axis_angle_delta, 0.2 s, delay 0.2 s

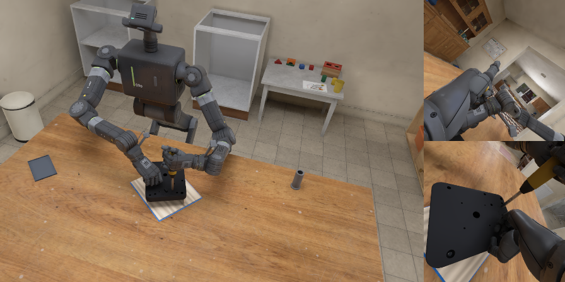R 466 187 79, 0 0 -100, 25 97 0, 4, tips 17 33 107, 18 61 108, 6 43 74, -10 40 66, -22 39 59. L 464 234 292, -29 -95 12, -95 26 -18, 0, tips 66 -95 79, 21 -34 67, 6 -30 60, -11 -26 55, -29 -43 71. Base. Camera 1317 625 1126, -75 -17 -65, -27 96 7

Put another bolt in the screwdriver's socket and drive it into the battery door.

right position: 0.0 0.0 0.0; gripper: 0.4; thumb: 0.0 0.0 0.0; index: 0.0 0.1 0.0; middle: 0.0 0.0 0.0; ring: 0.0 0.0 0.0; little: 0.0 0.0 0.0
left position: 0.0 0.0 -0.8; rotation: 0.88 -0.47 0.01 0.3; gripper: 0.1; thumb: -0.2 -0.1 0.0; index: 0.0 -0.1 -0.4; middle: 0.0 -0.3 -0.2; ring: 0.0 -0.3 -0.4; little: 0.0 0.0 -0.2
